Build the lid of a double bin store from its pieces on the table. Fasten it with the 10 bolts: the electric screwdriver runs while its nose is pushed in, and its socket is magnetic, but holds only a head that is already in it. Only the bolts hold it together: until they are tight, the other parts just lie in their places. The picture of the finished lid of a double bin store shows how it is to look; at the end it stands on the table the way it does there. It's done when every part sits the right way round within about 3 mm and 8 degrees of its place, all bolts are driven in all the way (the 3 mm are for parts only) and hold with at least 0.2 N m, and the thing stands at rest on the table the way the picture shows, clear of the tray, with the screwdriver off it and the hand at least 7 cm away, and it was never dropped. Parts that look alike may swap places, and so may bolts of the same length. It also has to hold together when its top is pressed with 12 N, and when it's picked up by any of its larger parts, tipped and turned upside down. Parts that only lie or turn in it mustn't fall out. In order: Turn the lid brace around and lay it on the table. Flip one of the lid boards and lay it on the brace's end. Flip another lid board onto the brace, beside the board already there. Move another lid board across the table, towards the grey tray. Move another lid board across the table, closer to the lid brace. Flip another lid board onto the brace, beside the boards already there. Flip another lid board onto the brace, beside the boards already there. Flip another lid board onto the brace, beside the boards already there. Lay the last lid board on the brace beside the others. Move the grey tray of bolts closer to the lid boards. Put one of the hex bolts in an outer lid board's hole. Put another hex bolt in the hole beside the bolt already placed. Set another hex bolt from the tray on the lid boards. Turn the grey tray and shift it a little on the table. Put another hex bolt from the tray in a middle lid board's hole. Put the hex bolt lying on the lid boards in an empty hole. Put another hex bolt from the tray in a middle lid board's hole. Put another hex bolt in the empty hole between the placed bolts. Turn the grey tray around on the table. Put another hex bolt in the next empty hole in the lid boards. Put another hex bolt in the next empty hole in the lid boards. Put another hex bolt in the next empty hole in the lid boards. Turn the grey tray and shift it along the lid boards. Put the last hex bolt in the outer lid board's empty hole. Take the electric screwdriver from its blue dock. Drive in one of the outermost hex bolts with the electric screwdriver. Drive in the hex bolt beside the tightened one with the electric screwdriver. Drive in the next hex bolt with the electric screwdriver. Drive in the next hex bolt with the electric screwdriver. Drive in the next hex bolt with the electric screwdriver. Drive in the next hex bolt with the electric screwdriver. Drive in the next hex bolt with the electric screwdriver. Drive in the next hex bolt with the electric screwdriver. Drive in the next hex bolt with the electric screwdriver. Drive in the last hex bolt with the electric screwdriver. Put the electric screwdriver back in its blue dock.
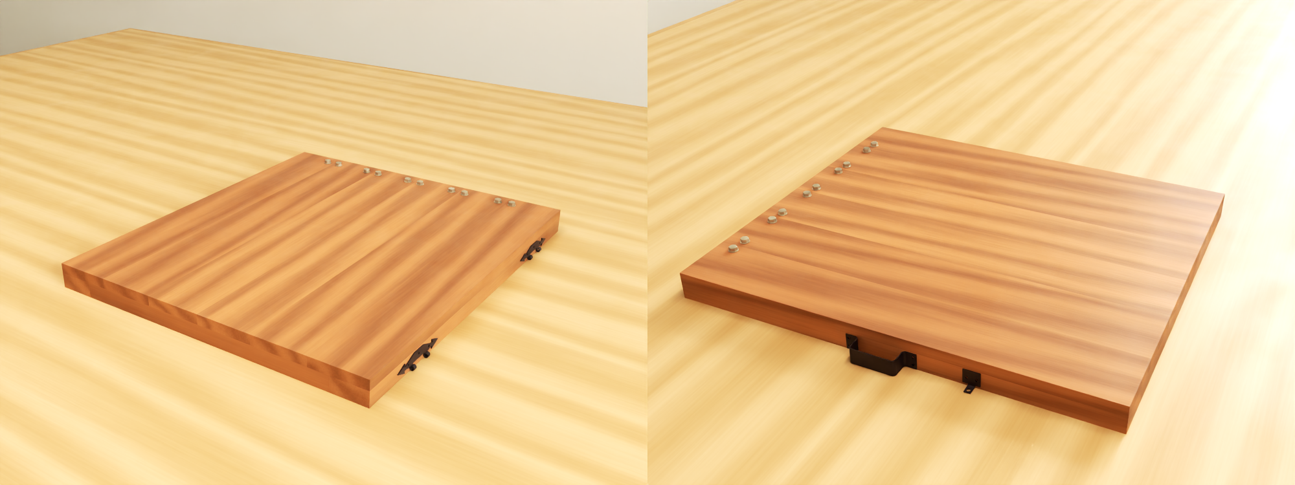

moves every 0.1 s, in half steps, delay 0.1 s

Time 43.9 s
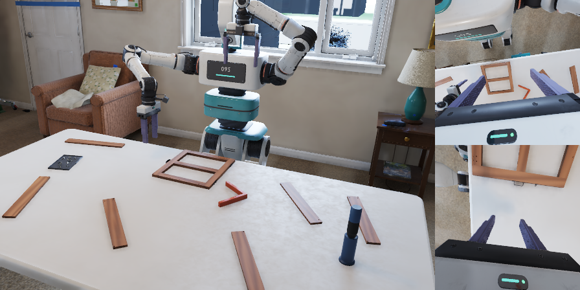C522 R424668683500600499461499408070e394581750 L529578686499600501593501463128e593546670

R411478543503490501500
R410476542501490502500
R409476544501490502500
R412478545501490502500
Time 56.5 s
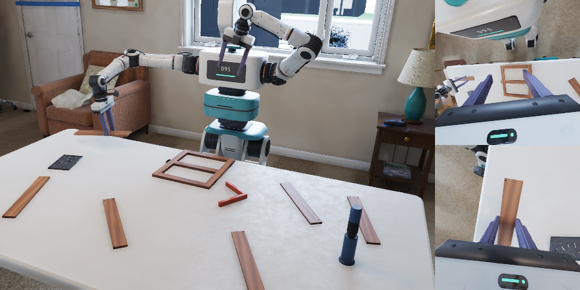C522 R377670708520597510468516407044e390589770 L512587692467591524588539472066e601557664

R591450458517528469500 L416544527537492549500
R590452458517528469500e508490447 L424546518535492550500
R590452458517528467500 L441552498529494551500
R590450458515528470500 L458556474521494552500
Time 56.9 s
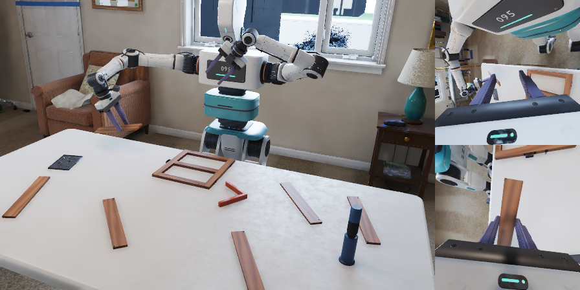C522 R394660700542589515457534417044e391587761 L497596696440569540571569488066e606572659

R588452459516526472500 L474560452517492551500
R585452458515524470500 L487564439512492551500
R586454453517526467500e510500465 L501564437507494546500
R587458451517528469500 L514562441503494541500
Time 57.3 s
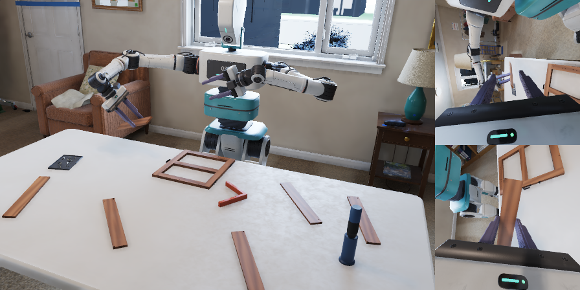C522 R414649691564575515452555432044e393587752 L492610685417536543540592501066e620597663

R589466450517530469500 L528560449499492536500
R583476456515528470500 L533556458497494530500
R562482465511520475500 L527544468497496522500
R546488473509516482500 L521536474499498515500e513540521
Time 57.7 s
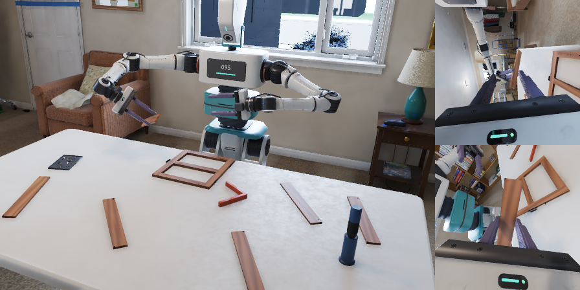C522 R432642680582557508454574450044e394589747 L498622674409513539515599502066e629613673

R541490476508514485500e503504495 L520530479499500515500e502564527
R546486474509516482500 L520528479499498515500e494588540
R567482461513522477500 L518530477498498513500e484592547
R585484451517528469500 L513530481499498511500e480578542
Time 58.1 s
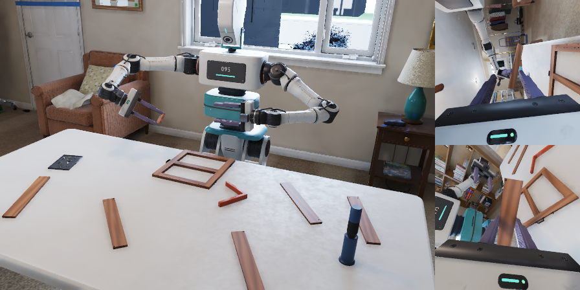C522 R445639673591542500461585464044e395592745 L503630668407502538502600500066e629632683

R593482445518530465500 L507518489
R593482445518532465500
R589480444519532467500
R583480446519532467500e504526494
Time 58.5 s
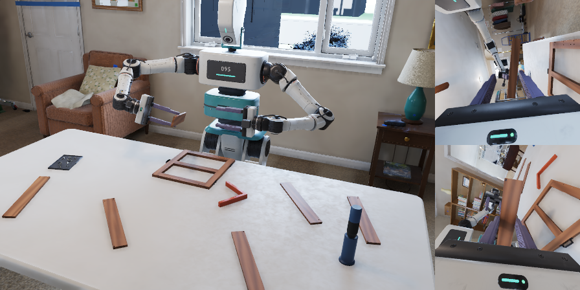C522 R463636662597521485476595482044e395597744 L504632667407500537500600500066e628636685

R580482447517530469500 Le499506503
R569486453514526472500
R552490464512518479500e507524489
R533490479506512487500
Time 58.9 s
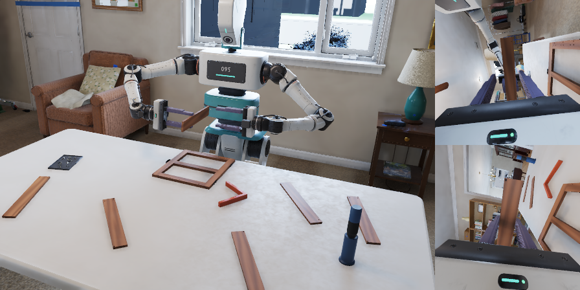C522 R480632651594503467496600498044e397604742 L504632667407500537500600500066e628637686

R516496491503506495500
hold
hold
hold
hold
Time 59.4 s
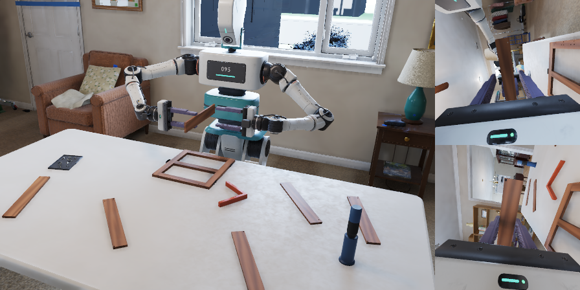C522 R483631649593500464500600500044e397605741 L504632667407500537500600500066e628637686

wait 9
L498500501
L489498504
L477498507e481516500
L464498512e468530500
L458500514e461534498
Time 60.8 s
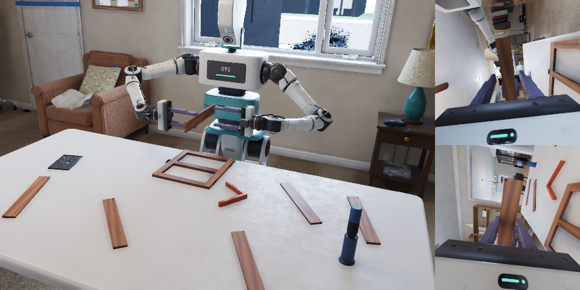C522 R483631649593500464500600500044e397605741 L501632668407500537500600500066e626639685

L461500510498500501500
L469498508e473518496
L481498506
L489498504
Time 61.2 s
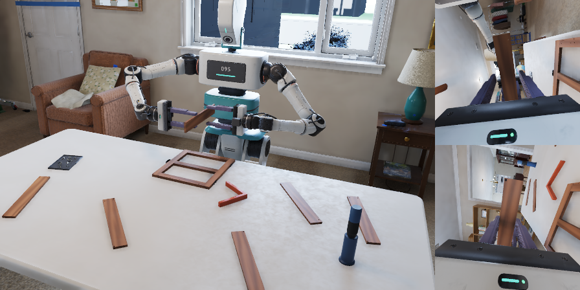C522 R483631649593500464500600500044e397605741 L493631670407500537500600500066e618645684

L494500502
hold
L500500500500500500465
hold
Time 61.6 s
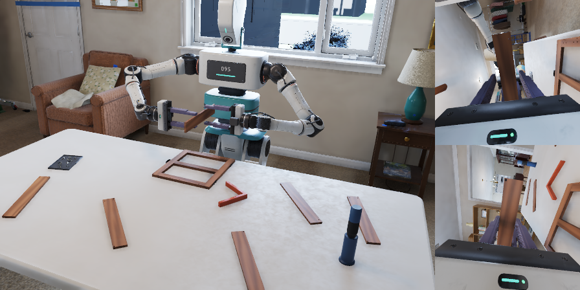C522 R483631649593500464500600500044e397605741 L491631671407500537500600500066e617645684

hold
hold
hold
hold
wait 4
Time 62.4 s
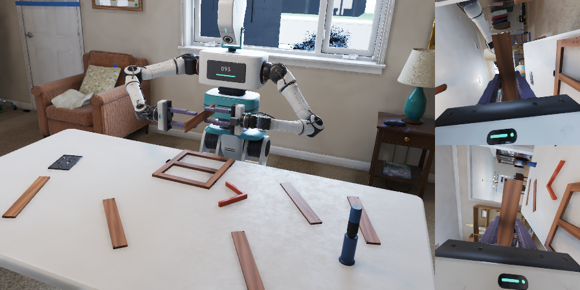C522 R483631649593500464500600500044e397605741 L491631671407500537500600500044e617645684

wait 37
R500502500500500500524
hold
hold
hold
hold
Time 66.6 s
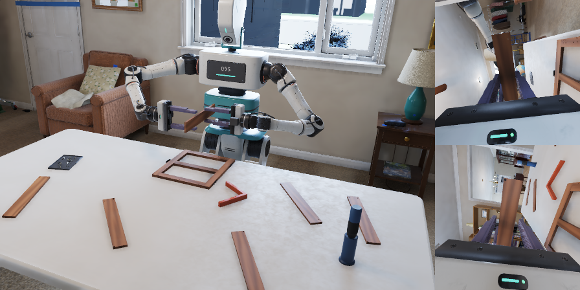C522 R483631649593500464500600500068e398605741 L491631671407500537500600500044e617645684

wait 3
R499498503
R489498506
R476498510
R457498518498500501500 L501500502
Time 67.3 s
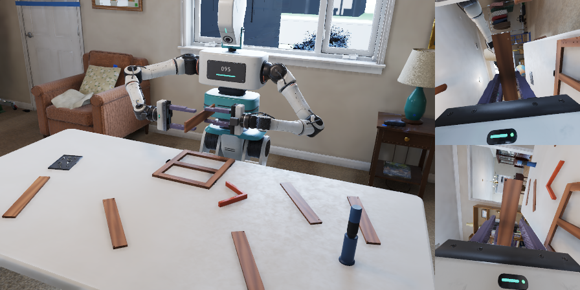C522 R481631650593500463500600500068e397605741 L491631671407500537500600500044e617645684

R443500527497496505500 L497504503499500496500
R442502534494488514500 L486518502495500485500
R446504541489480525500 L473534502489500472500
R450506548484472537500 L464548505483500459500
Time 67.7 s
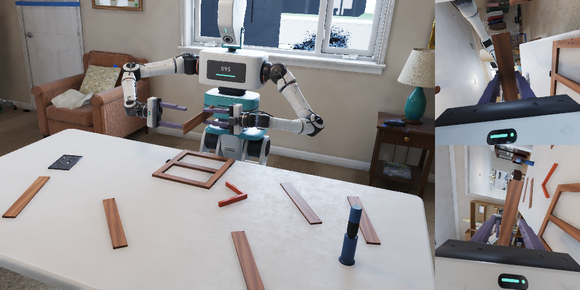C522 R468632658595508471490599494068e394601748 L488635671408512537511599496044e616642680

R453506555481466544500e499446498 L458556507480500450500
R451506556480462549500 L454562502478500446500e439448427
R449508556480462549500e501450497 L456566500476500445500
R450510552481464546500 L460564498478500444500
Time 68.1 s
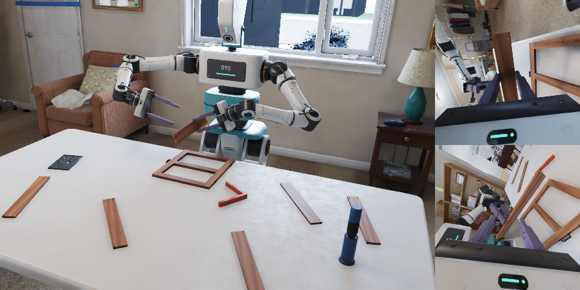C522 R457633670592539492460588474068e394590749 L478649673421552533549585480044e603631665

R451502550481464544500 L465556501476500447500
R449508550483466545500 L465562503476498445500
R447506551483466545500 L463562502476498445500
R445504551483464545500 L462556500478500444500
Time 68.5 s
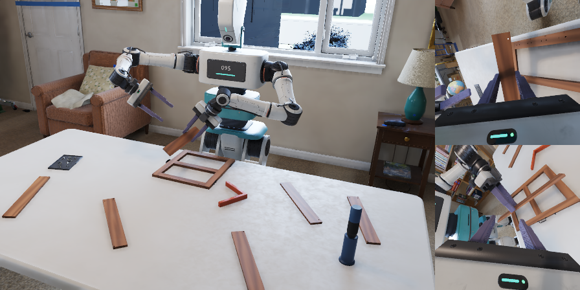C522 R447634680576564505445569453068e393584750 L471661673447582522576558469044e584623657

R445504549481462546500e502464525 L462550500478500446500
R441504546479462547500 L464550499477500449500
R439504547479464547500 L466550500478500452500
R442502542481466546500 L475544502484500465500
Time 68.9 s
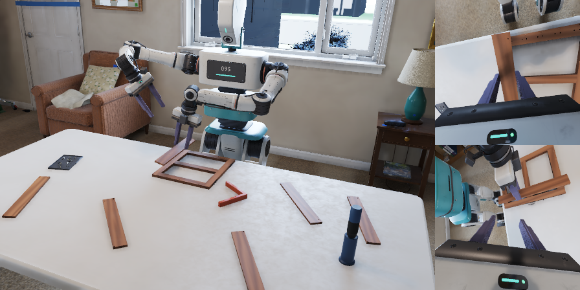C522 R432635692542590510443535426068e393576759 L462674672490599506592511463044e544611662

R445500539483466543500 L484538503489500480500
R450498533484468541500 L494528502
R453498530485470538500e500492538 L499520503499502498500
R464498524489476531500
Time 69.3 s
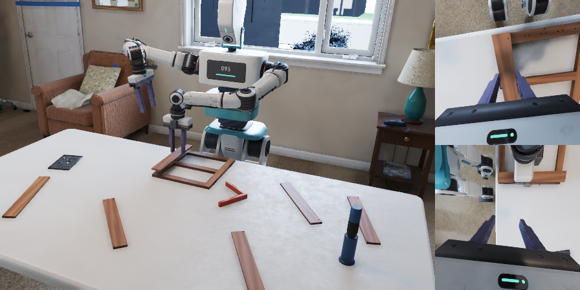C522 R422635699513599504454510412068e392575767 L460680673499600501593501463044e535611666

R476496516494484521500
R488498508497494511500 L500500500
R496500501499498503500
hold
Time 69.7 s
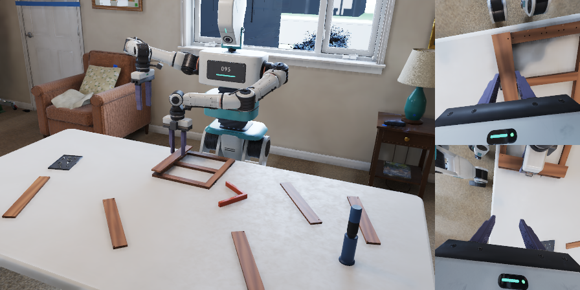C522 R417635702499600500463499407068e392574772 L460681673500600501593501462044e535612667

R500500500
hold
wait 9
L500502500
L500506500
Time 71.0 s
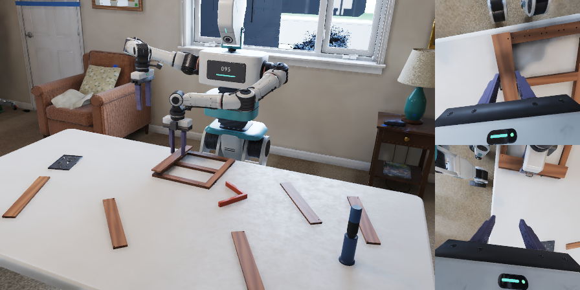C522 R417635702500600500463500407068e392574772 L460681673500600501593501462044e535612667

L501512502
L501514502
L500514500
L499510498
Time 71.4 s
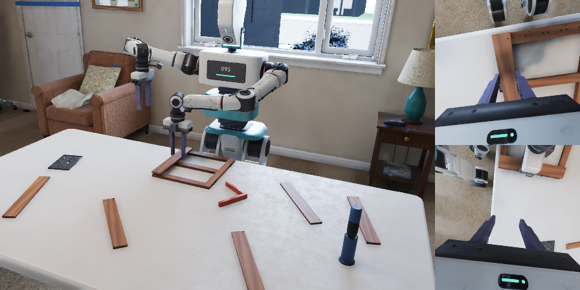C522 R417635702500600500463500407068e392574772 L460684673500600501593501462044e535613667

L500506500
hold
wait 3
L502502499502500499514
L502502499502500499509
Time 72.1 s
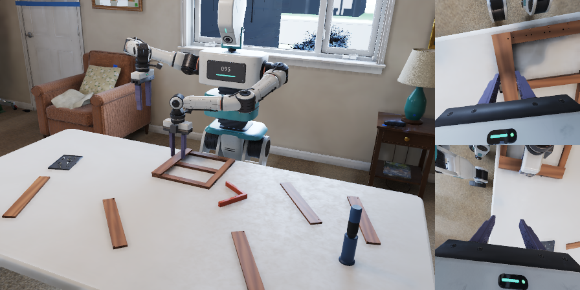C522 R417635702500600500463500407068e392574772 L460685673500600501593501462044e535614667

hold
L500500500500500500500
hold
hold
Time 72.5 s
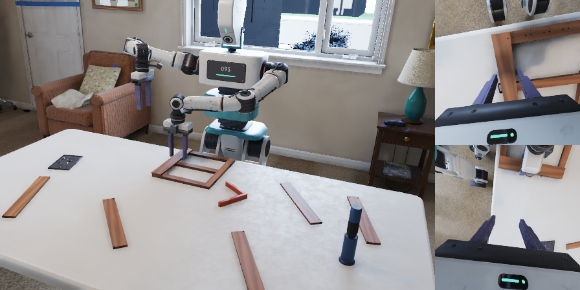C522 R417635702500600500463500407068e392574772 L461685673500600501593501462055e536614667

hold
hold
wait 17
L500496500
L500492500500500500463
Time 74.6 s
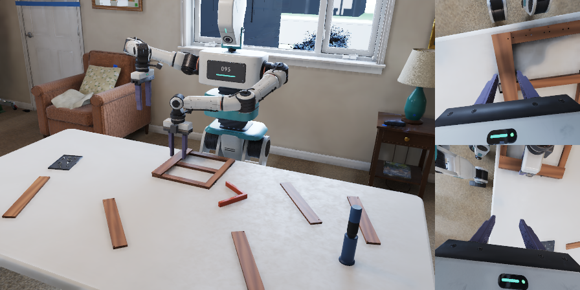C522 R417635702500600500463500407068e392574772 L461685673500600501593501462053e536614667

L500490500
L498492501
L498494501
L498496501
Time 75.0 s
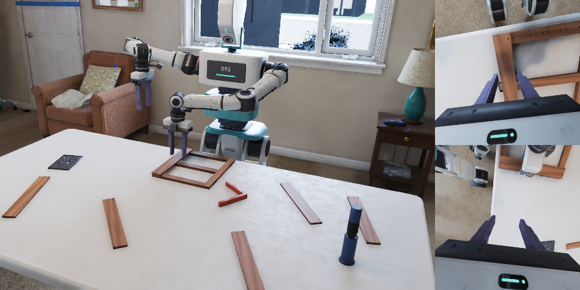C522 R417635702500600500463500407068e392574772 L460683673500600501593501462047e535613667

L499498503
L499500503
L498506501
L500512500
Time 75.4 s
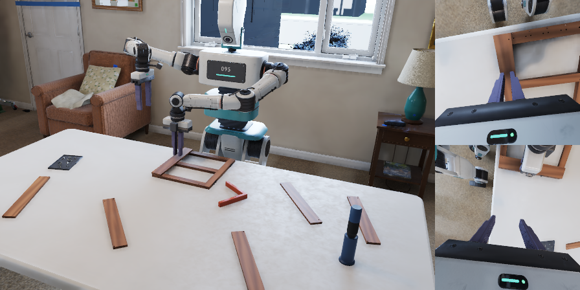C522 R417635702500600500463500407068e392574772 L460683673499600501593501462016e535613667

L502510499
L501506497
L502504499
L504502501
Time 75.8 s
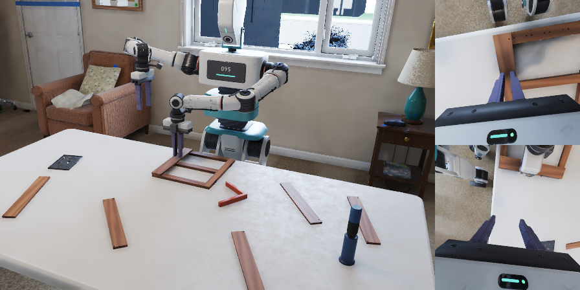C522 R417635702500600500463500407068e392574772 L460685673499600501592501462016e535614667

hold
L505502503
hold
hold
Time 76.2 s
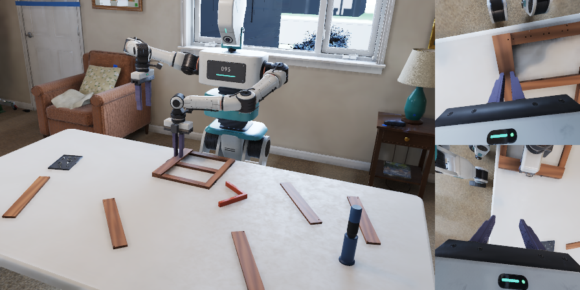C522 R417635702500600500463500407068e392574772 L461685674499600501593501462016e536614667

L500496500
L498490501
L498484501
L498484501
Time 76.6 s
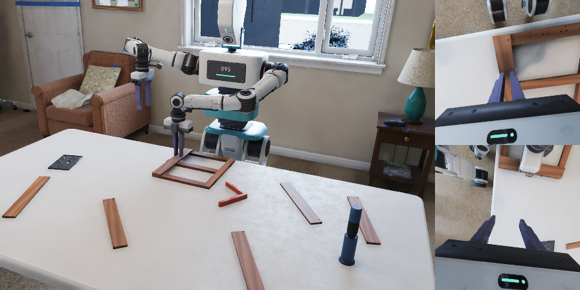C522 R417635702500600500463500407068e392574772 L461683674500600501593501462016e536613667

L500488500
hold
hold
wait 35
L502492499
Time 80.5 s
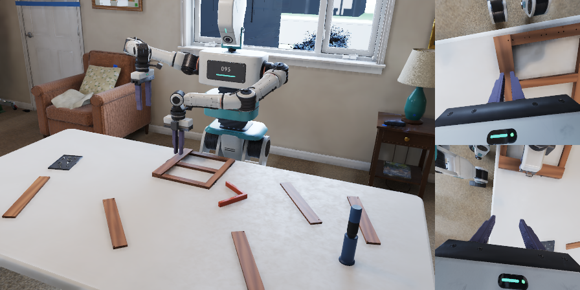C522 R417635702500600500463500407068e392574772 L461681674500600501593501462016e536612666

L503480497500498500540
L517468488500496500540
L535464478500496500540
L554472466500494500540
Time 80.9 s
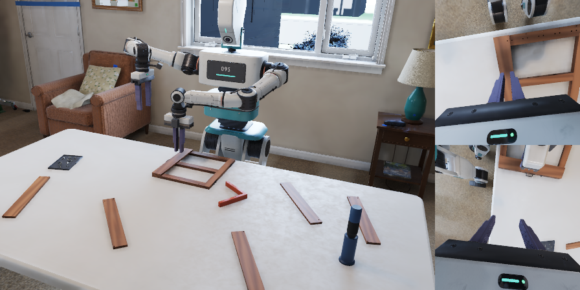C522 R417635702500600500463500407068e392574772 L462677673499600501593501463016e538610665

L566482456500490500535
L573486447500488500500
L578486443501488497500e575500472
L580486443501488497500
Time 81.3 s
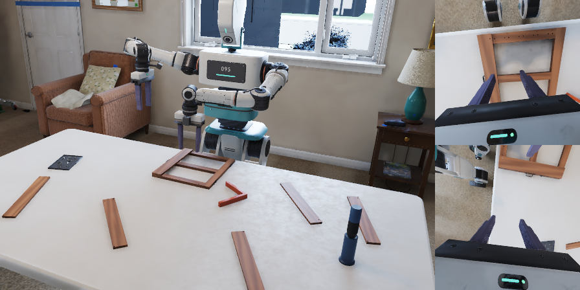C522 R417635702500600500463500407068e392574772 L476672663499600501595502470070e552608657

L581486444500488500500
L580486447500488500500
L578486449501490497500
L577486452499490498500
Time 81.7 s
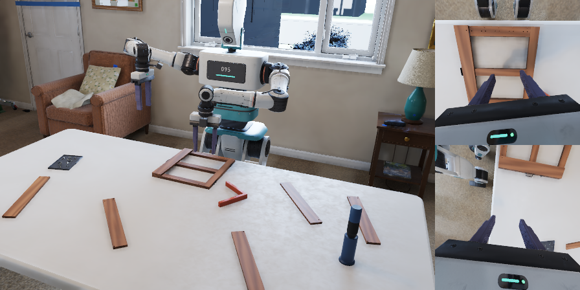C522 R417635702500600500463500407068e392575772 L496669649498600501598502480070e574607652

L578482454499488498500
L583482452499488498500
L590482446500490500500
L589482444500488500500
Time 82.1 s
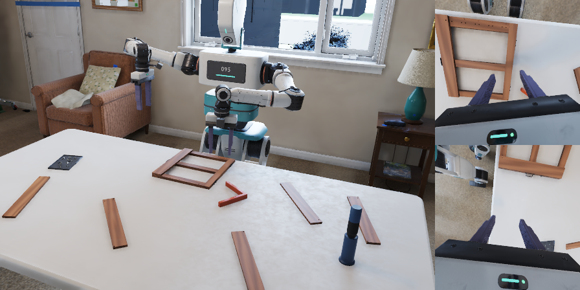C522 R417635702500600500463500407068e392575772 L514665639499600500599501488070e591605652

L585484443501488497500
L581486444499488498500
L579488445499488498500
L578486449500490500500
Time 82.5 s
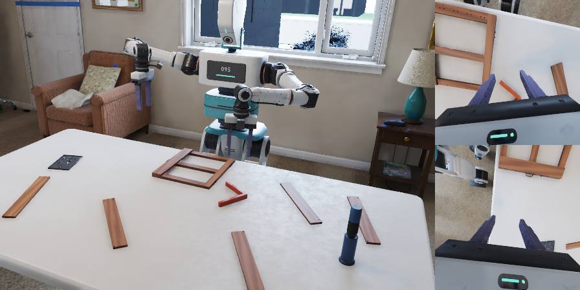C522 R417635702500600500463500407068e392575772 L533661626499600500600501497070e604602655

L578484449500490500500
L578482449499488498500
L580482449499488498500
L584486448499488498500
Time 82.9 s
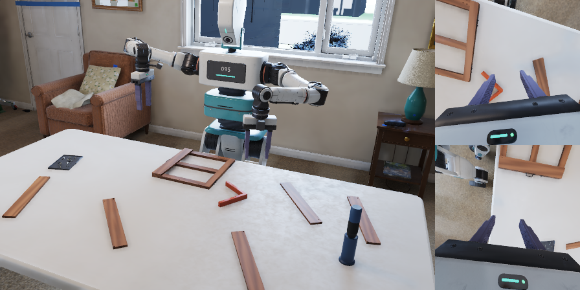C522 R417635702500600500463500407068e392575772 L549658616499600501600501505070e611601658

L586488447497488499500
L582488448498488501500
L579488451500488500500
L575486453499490498500
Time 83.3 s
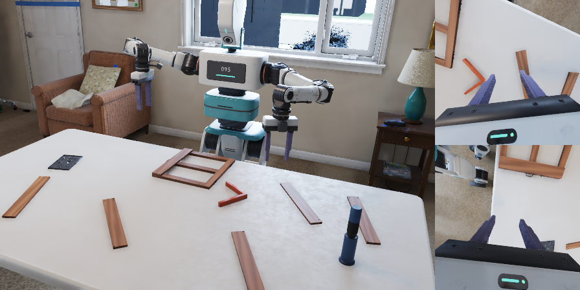C522 R417635702500600500463500407068e392575772 L567655605499600500599501514070e617599661

L571484452499490498500
L557486463497492499500
L542490474497494499500
L523494486
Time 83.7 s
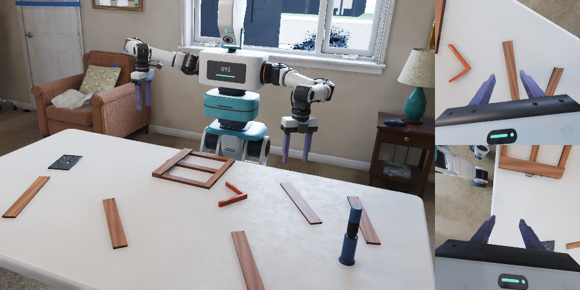C522 R417635702500600500463500407068e392575772 L583652595499600500598501521070e617597661

L507498496
hold
hold
hold
hold
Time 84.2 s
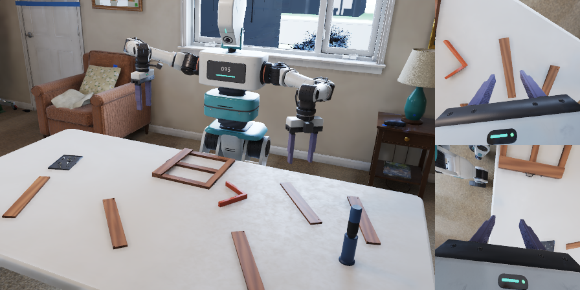C522 R417635702500600500463500407068e392575772 L586651593499600499598501522070e617596661

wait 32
L504502499501496502500
L508502498501490504500
L516506497499474509500
L524510496498458513500
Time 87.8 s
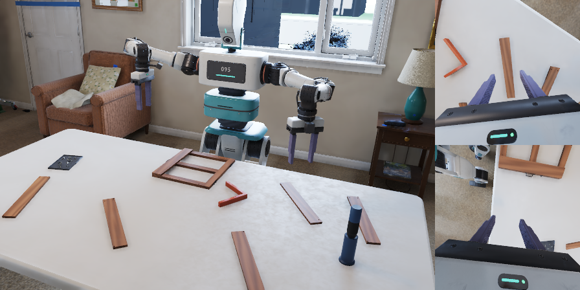C522 R417635702500600500463500407068e392575772 L586652593498600500597502526070e617597661

L532514494499450517500
L535518493500448519500
L539518491498446520500
L542516493498442520500
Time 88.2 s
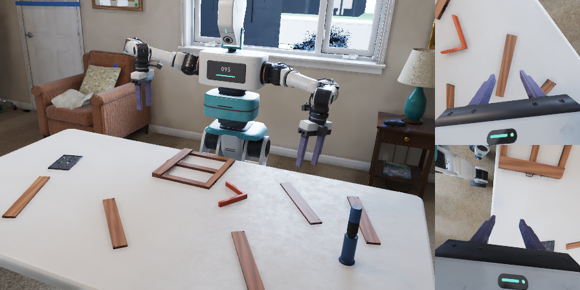C522 R417635702500600500463500407068e392575772 L594655591485599495577515562070e626599667

L542516493499442521500
L537516490498446520500
L537516490498446520500
L537516490498442520500
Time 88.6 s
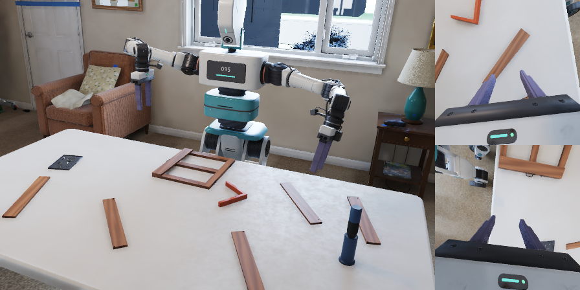C522 R417635702500600500463500407068e392575772 L602658590475596486545524586070e632601672

L539516491498442520500
L539516491498446520500
L541514489498446520500
L541516489498446520500
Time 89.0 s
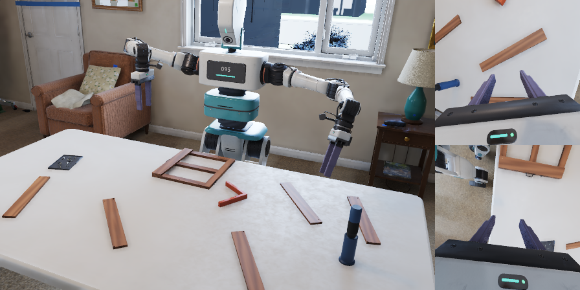C522 R417635702500600500463500407068e392575772 L612662588470591471495529596070e641601682

L542518488500446519500
L547518489500444519500
L548518491498442520500
L544518492498444520500
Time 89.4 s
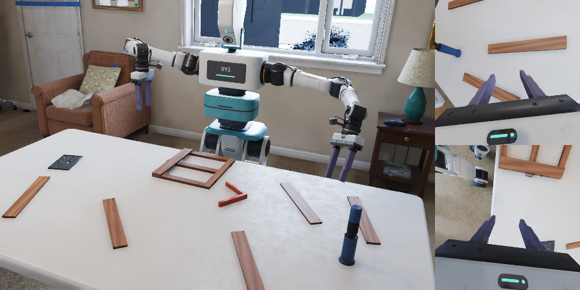C522 R417635702500600500463500407068e392575772 L620666585471587460457526586070e644600687

L544518492498446520500
L548518491498444520500
L549518490498442520500
L546516492498444520500
